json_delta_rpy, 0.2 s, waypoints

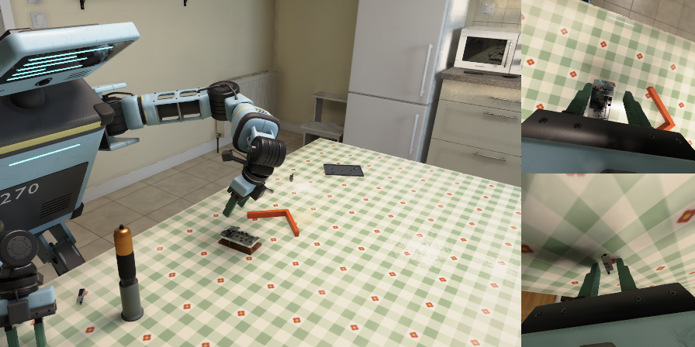R 443 -233 778, 41 -23 -88, 50 87 0, 30. L 479 327 870, -47 -3 -88, -7 100 0, 56. Base. Camera 1113 -455 1429, -52 74 -41, 81 59 3

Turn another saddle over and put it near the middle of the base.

{"right": {"position": {"x": 0.2, "y": -0.5, "z": -2.6}, "rotation": {"roll": 0.7, "pitch": 0.3, "yaw": 0.6}}, "left": {"position": {"x": -0.1, "y": -0.2, "z": -0.2}, "rotation": {"roll": -0.1, "pitch": 0.1, "yaw": -0.3}}, "base": {"forward": 0.0, "left": -0.6, "turn_left": 0.0}}
